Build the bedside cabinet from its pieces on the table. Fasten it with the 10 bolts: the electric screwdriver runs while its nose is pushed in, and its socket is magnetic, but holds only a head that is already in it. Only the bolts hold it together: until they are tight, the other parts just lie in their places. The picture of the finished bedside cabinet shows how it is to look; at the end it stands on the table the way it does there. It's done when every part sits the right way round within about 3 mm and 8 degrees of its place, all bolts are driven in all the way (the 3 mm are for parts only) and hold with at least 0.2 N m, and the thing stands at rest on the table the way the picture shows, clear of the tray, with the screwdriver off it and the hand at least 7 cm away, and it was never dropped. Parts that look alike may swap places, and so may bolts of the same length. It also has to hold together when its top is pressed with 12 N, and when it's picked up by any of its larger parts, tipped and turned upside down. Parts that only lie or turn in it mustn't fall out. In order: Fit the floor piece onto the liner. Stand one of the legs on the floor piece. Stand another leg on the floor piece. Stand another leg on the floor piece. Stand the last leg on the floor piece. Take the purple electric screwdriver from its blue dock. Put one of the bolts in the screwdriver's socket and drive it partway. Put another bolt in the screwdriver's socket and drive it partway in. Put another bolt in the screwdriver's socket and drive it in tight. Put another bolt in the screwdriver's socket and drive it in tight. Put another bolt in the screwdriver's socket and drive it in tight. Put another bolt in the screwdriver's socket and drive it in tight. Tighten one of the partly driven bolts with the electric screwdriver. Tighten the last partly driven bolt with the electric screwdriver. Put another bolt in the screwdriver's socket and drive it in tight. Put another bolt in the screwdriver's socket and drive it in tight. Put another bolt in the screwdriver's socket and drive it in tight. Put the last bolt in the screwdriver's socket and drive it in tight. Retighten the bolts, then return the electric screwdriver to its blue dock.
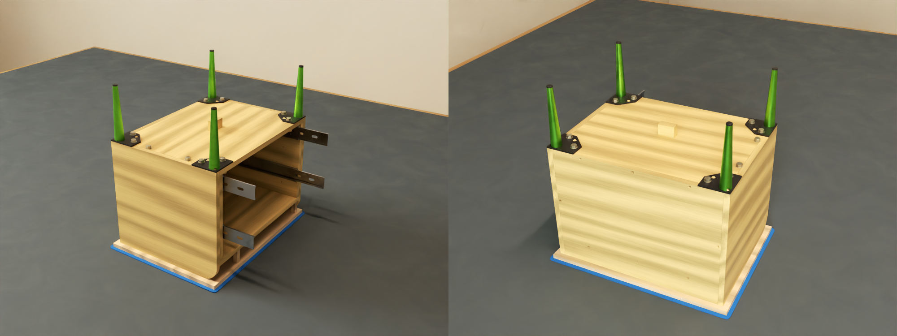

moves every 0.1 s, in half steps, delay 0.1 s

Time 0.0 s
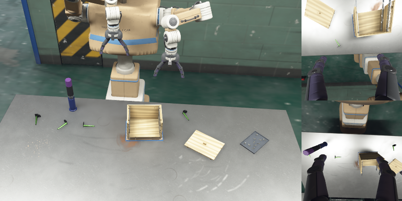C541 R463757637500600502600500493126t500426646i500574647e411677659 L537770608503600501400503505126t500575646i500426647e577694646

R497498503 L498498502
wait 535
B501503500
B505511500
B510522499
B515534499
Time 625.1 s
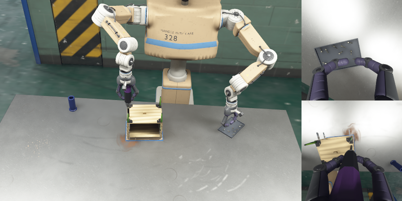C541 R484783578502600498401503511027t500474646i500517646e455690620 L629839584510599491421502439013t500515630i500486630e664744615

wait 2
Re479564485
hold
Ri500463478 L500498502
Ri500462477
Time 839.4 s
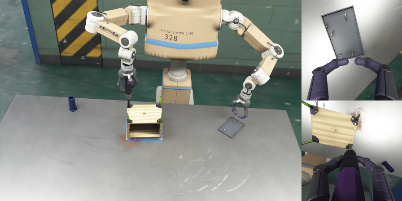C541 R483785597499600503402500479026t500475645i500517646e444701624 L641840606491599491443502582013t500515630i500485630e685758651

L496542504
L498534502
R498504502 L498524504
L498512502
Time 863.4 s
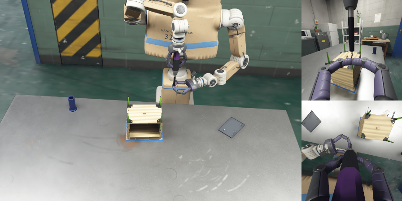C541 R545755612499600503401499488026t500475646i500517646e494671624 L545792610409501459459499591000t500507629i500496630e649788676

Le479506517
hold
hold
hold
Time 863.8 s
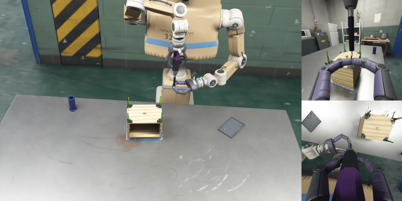C541 R545755612499600503401499488026t500475646i500517646e494671624 L545792610409501459459499591000t500507629i500496630e647789678

hold
hold
hold
hold
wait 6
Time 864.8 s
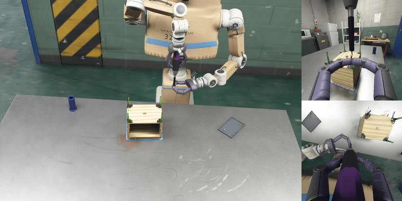C541 R545755612499600503401499488026t500475646i500517646e494671624 L545792610409501459459499591000t500507629i500496630e647789678

hold
hold
hold
hold
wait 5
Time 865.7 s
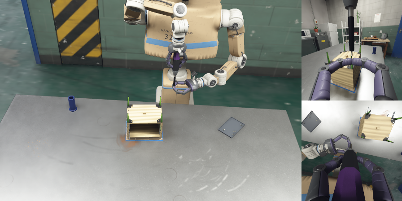C541 R545755612499600503401499488026t500475646i500517646e494671624 L545792610409501459459499591000t500507629i500496630e647789678

hold
hold
hold
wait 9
R492492502 L508498506
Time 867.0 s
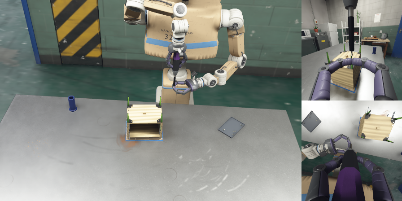C541 R545755612499600503401499488026t500475646i500517646e494671624 L545792610409501459459499591000t500507629i500496630e647789678

R480486499 L531502515t500499500i500500499
R460486496e466488507 L555510520500502498500t500504501i500495501
R434492491 L577518521504506496500t500505501i500493501
R409500488 L586526508510512490500t500506501i500492501
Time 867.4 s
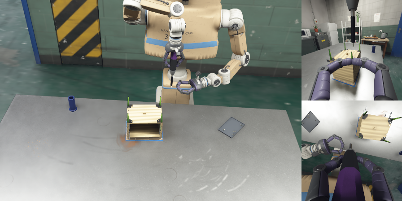C541 R540754611499600503401499488026t500475646i500517646e491670625 L553793612409502460460499591000t500509630i500493630e652787681

R397502484 L589536486517520483500
R391502481 L591544468521524479500t500503500i500496500
R391502481 L596550460523522477500
R393502485e427500527 L598550462521518477500
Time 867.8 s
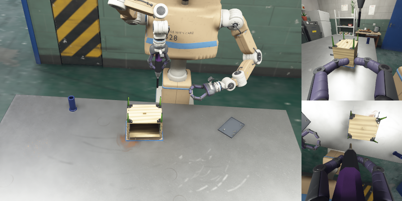C541 R519755607499600503401499488026t500475646i500517646e474670626 L571802609405517473471492595011t500514630i500486631e667780673

R397502488e437494535 L598550462521512477500
R403508488 L597546464519506475500
R409518486 L595544464519502471500
R423530487502500500500e460520506 L591542466518498463500
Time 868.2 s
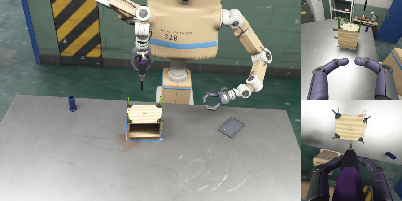C541 R499757604499600503401500488026t500475646i500517646e459671632 L591813601408535483476482595013t500515630i500486631e676772661

R440544491 L593542464518494451500
R462552496 L587542468517492439500
R478556499 L579540471517490425500
R490552500 L565538475516488415500
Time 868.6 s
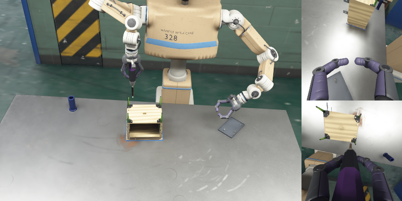C541 R488768601499600504401500488026t500475646i500517646e451676632 L609824594427567486465480592013t500515630i500486631e681764652

R494546502 L553540478514486409500e464480409
R498532502 L537542480511488417500e450480400
R500514502 L521542487507492434500e444482408
R500500504 L508534496504496456500
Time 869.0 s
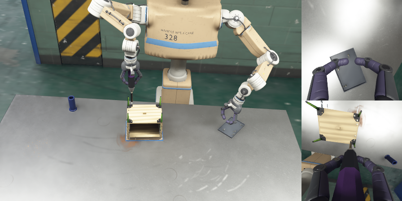C541 R487777601499600504401500488026t500475646i500517646e450682628 L620835589476596490450497587013t500515630i500485631e676759637

L500518502501498476500e468498463
hold
hold
hold
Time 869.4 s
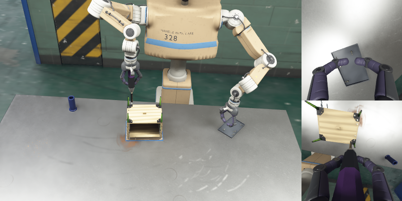C541 R487777601499600504401500488026t500475646i500517646e450682628 L621839589490599491449503586013t500515630i500485631e670758629

hold
hold
hold
hold
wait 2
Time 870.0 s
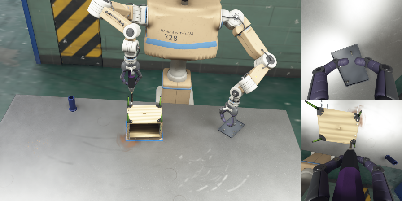C541 R487777601499600504401500488026t500475646i500517646e450682628 L621839589490599491449503586013t500515630i500485631e670758629

hold
hold
L500496502
hold
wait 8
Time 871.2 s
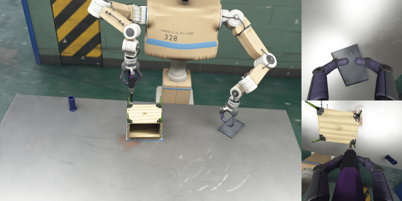C541 R487777601499600504401500488026t500475646i500517646e450682628 L621839589490599491449503586013t500515630i500485631e670758629

hold
hold
hold
hold
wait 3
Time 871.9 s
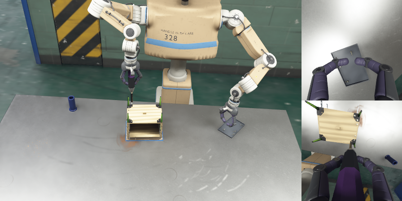C541 R487777601499600504401500488026t500475646i500517646e450682628 L621839589490599491449503586013t500515630i500485631e670758629

hold
hold
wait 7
R500496502
R500500502
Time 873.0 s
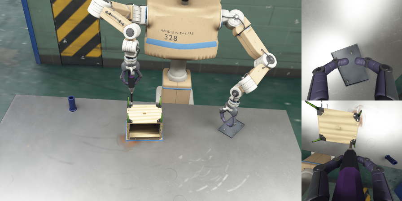C541 R487777601499600504401500488026t500475646i500517646e450682628 L621839589490599491449503586013t500515630i500485631e670758629

R498506502
R498508502
R498508502
R500504502t500526489
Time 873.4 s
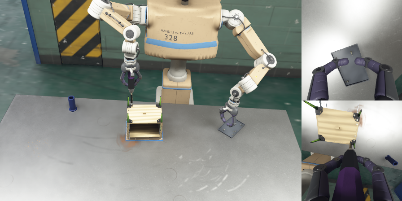C541 R487779601499600504401500488026t500475646i500517646e450683628 L621839589490599491449503586013t500515630i500485631e670758629

R500500502
R500500502
hold
hold
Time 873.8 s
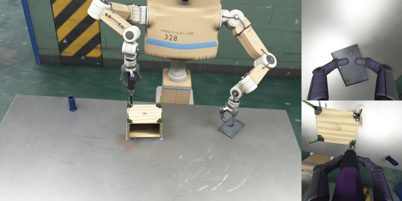C541 R487780601499600504401500488026t500475645i500517646e450684627 L621839589490599491449503586013t500515630i500485631e670758629

hold
R502496504
R502498504
R500496504
R498494504
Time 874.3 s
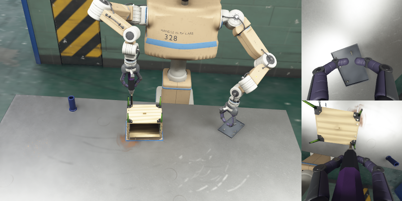C541 R487781601499600504401500488026t500475645i500517646e450685627 L621839589490599491449503586013t500515630i500485631e670758629

R498496502
R498498502
R498496500
hold
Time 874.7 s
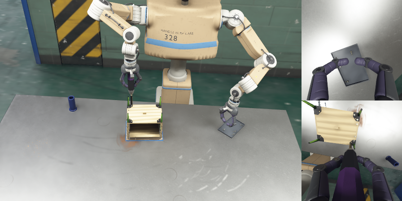C541 R487781601499600504401500488026t500475645i500517646e449685627 L621839589490599491449503586013t500515630i500485631e670758629

R502496500
R502498502
R502496502
R502494504
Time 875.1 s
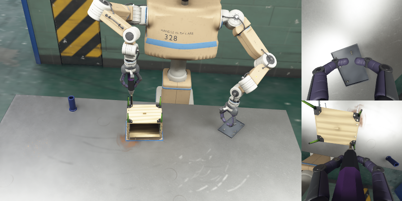C541 R487781601499600504401500488026t500475645i500517646e450685627 L621839589490599491449503586013t500515630i500485631e670758629

R502496504
R502498506
hold
R498494504
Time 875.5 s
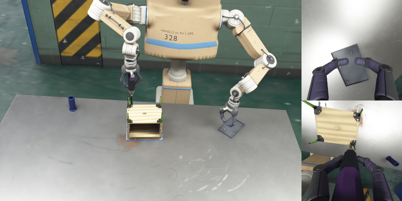C541 R487781601499600504401500488026t500475645i500517646e450685626 L621839589490599491449503586013t500515630i500485631e670758629

R498496504
R498498504
R498496502
R498494500
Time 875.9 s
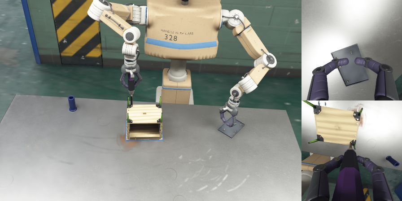C541 R487782601499600504401500488026t500475645i500517646e449685627 L621839589490599491449503586013t500515630i500485631e670758629

R500496500
hold
hold
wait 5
Re465610471
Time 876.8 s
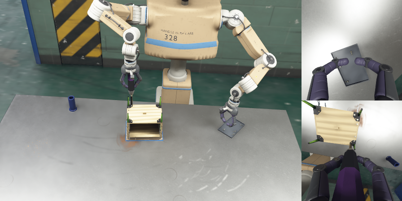C541 R487782601499600504401500488026t500475645i500517646e449685626 L621839589490599491449503586013t500515630i500485631e670758629

hold
hold
hold
hold
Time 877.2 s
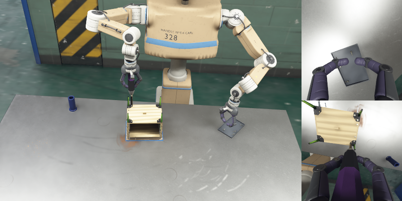C541 R487782601499600504401500488026t500475645i500517646e444699623 L621839588490599491449503586013t500515630i500485631e669758629

hold
hold
R500496502
hold
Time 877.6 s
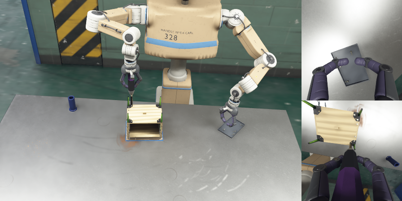C541 R487782601499600504401500488026t500475645i500517646e444699623 L621839589490599491449503586013t500515630i500485631e670758629

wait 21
R500498504
R500502504
R500506502
R500504502
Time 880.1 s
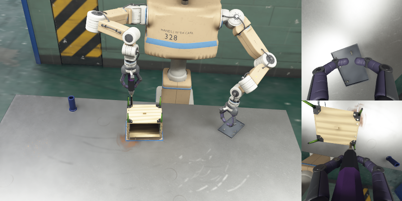C541 R487782601499600504401500488026t500475645i500517646e444699623 L621839589490599491449503586013t500515630i500485631e670758629

R500504502
hold
hold
hold
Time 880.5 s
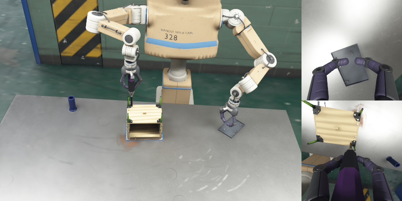C541 R487783601499600504401500488026t500475645i500517646e445700623 L621839589490599491449503586013t500515630i500485631e669758629

R498502504
R498504504
hold
hold
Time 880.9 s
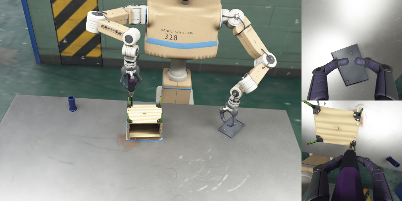C541 R487783601499600504401500488026t500475645i500517646e444700623 L621839589490599491449503586013t500515630i500485631e669758629

hold
hold
R500504504
hold
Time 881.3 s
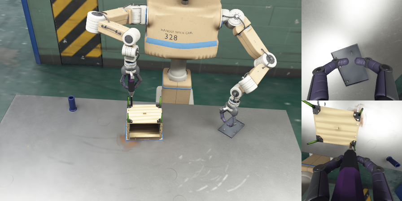C541 R487783601499600504401500488026t500475645i500517646e444700623 L621839589490599491449503586013t500515630i500485631e669758629

hold
R498502504
hold
R498504504i500463478
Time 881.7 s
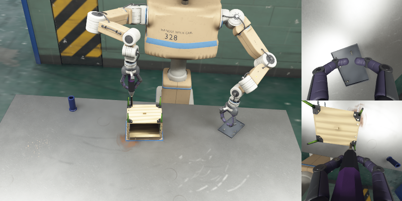C541 R487784601499600504401500488026t500475645i500517646e444700623 L621839589490599491449503586013t500515630i500485631e669758629

hold
hold
hold
hold
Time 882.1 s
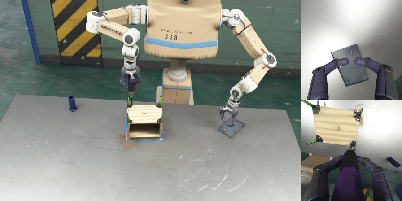C541 R487784601499600504401500488026t500475645i500517646e444700623 L621839589490599491449503586013t500515630i500485631e669758629

hold
R498504504
hold
hold
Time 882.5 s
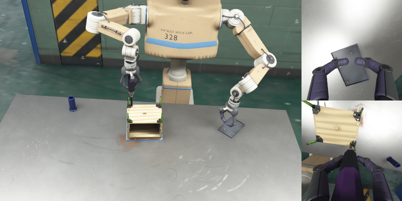C541 R487784601499600504401500488026t500475645i500517646e444700623 L621839589490599491449503586013t500515630i500485631e669758629

hold
R500504504
hold
hold
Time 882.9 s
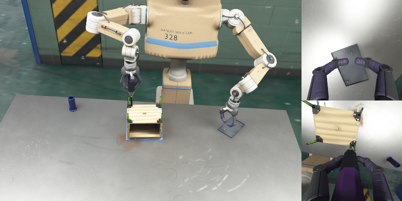C541 R487784601499600504401500488026t500475645i500517646e444701623 L621839589490599491449503586013t500515630i500485631e669758629

hold
hold
R498504504
hold
